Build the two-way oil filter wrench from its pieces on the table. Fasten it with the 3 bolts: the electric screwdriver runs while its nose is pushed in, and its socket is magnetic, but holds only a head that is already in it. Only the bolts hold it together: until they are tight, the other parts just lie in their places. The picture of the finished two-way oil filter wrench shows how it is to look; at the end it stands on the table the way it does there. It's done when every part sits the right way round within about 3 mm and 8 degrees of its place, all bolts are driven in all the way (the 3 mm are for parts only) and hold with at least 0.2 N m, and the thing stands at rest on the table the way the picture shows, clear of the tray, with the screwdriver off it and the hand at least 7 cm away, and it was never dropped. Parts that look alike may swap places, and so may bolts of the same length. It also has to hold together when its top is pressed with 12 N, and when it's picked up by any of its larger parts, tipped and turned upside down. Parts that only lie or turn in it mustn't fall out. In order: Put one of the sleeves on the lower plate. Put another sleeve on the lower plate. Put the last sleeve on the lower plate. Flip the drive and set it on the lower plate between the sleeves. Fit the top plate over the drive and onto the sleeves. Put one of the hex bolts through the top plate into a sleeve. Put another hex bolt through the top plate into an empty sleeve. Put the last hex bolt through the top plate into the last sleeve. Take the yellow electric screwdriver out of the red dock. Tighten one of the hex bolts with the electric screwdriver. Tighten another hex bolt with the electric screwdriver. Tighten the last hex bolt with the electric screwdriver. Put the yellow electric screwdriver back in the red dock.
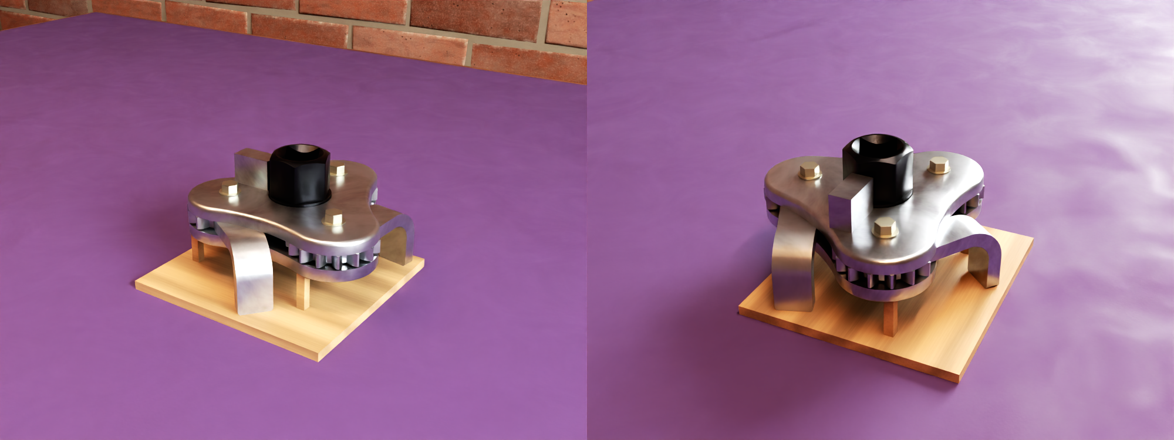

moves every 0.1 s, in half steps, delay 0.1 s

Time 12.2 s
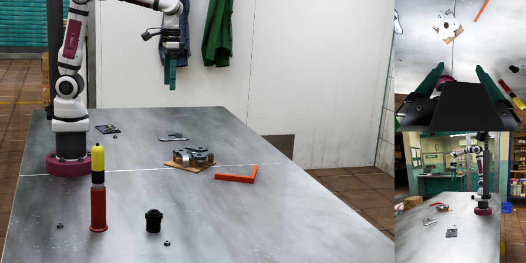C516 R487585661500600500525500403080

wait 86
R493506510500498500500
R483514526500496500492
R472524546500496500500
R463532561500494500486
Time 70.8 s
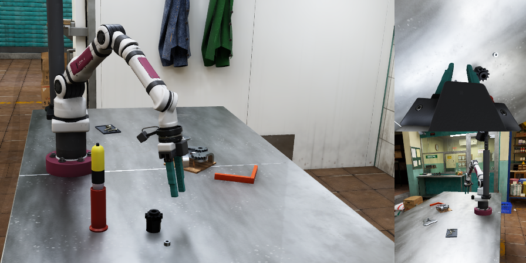C516 R499640567518598491456499410032

R489526397496514493500
R487532404496514495500
R487536418496512495500
R491540440496510495500
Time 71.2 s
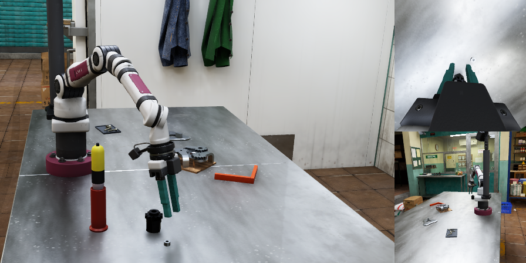C516 R496645546520597488447500415028

R497540461495508497500
R501536481
R502526493
R501514498
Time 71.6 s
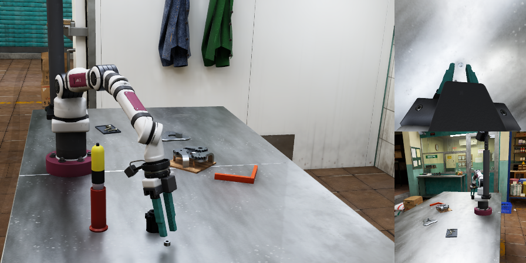C516 R495653537521597485443500418028

hold
hold
hold
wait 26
R500506500
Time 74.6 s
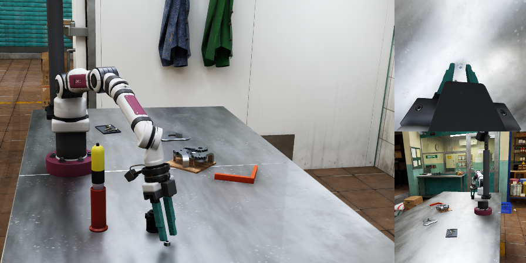C516 R495655537521597485443500418028

R498512499
R498512499
R499512498
R500510500
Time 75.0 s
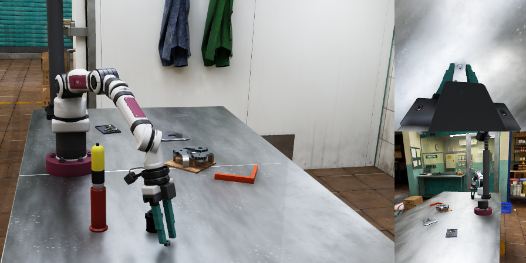C516 R495657537521597485443500418028

R500506500
hold
hold
R500500500500500500480
hold
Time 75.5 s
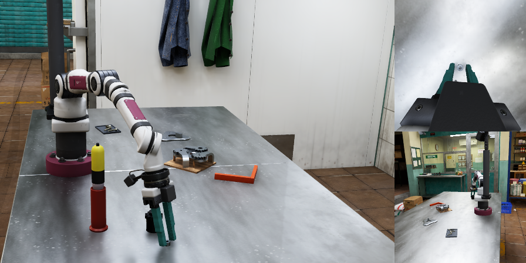C516 R495658537521597485443500418028

hold
hold
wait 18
R500498500
R501484502
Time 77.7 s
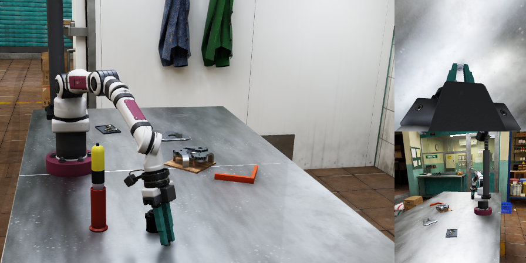C516 R495658537521597485443500418016

R500468508502498499500
R505456532502492499500
R511452559502486501500
R514456583502480501500
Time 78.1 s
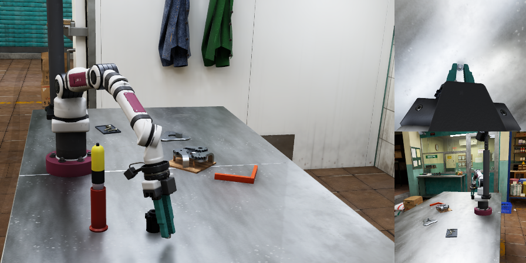C516 R495653540522596485445500417016

R514462598504478501500
R514468606504476501500
R513474609507476502500
R513480609507476502500
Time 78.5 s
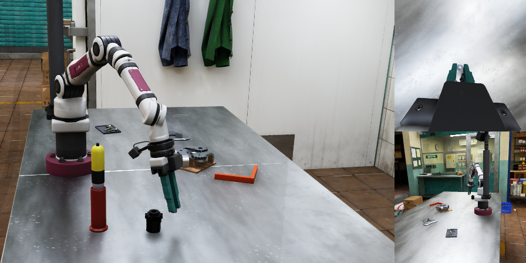C516 R498644559524596489458500409016

R511484611504474501500
R513486611504474501500
R516486612506476500500
R516488612507476502500
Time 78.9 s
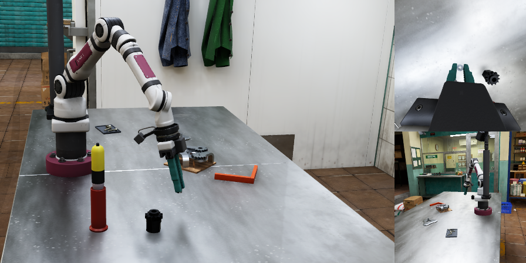C516 R501640582525597495474502403016

R513488611504474501500
R513488611504474501500
R516490612506474500500
R518492611506474500500
